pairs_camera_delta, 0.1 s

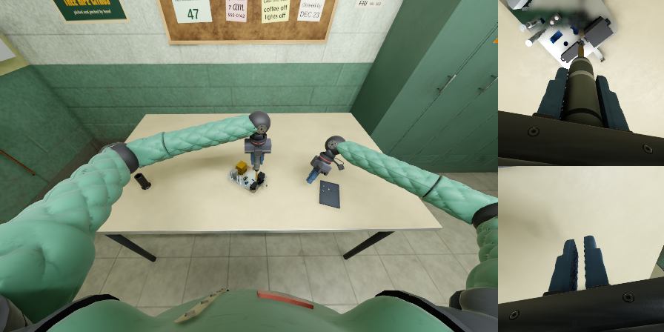R 310 73 849, -41 81 42, -2 46 -89, 9. L 37 -20 772, 0 67 74, 100 -1 1, 30. Base. Head -1 47. Camera 734, 0 -67 -74

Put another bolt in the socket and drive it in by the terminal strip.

R: position x=+19 y=+14 z=-8 rotation rx=+10.4 ry=-9.4 rz=-11.8 grip=+1 | L: position x=+0 y=-1 z=+0 rotation rx=-0.1 ry=-0.1 rz=+0.0 grip=-29
